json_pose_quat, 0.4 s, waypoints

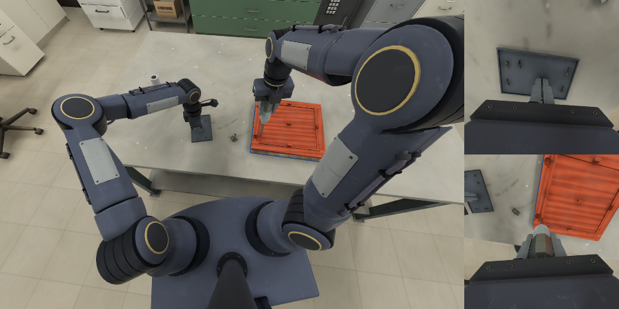R 427 -195 212, 0 1 -100, -2 -100 -1, 34. L 531 67 15, 0 1 -100, -100 -2 0, 2. Base. Camera 36 -10 688, 45 -7 -89, -16 -99 0
{"right": {"position": [0.427, -0.195, 0.212], "rotation": [0.003, -1.000, 0.009, 0.001], "gripper": 0.034}, "left": {"position": [0.531, 0.067, 0.015], "rotation": [0.001, -0.715, 0.699, 0.002], "gripper": 0.002}, "base": [0.000, 0.000, 0.000]}

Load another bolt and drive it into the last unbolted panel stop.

{"right": {"position": [0.426, -0.195, 0.212], "rotation": [0.001, -1.000, 0.009, 0.000], "gripper": 0.001}, "left": {"position": [0.531, 0.067, 0.014], "rotation": [0.002, -0.716, 0.699, 0.002], "gripper": 0.000}}
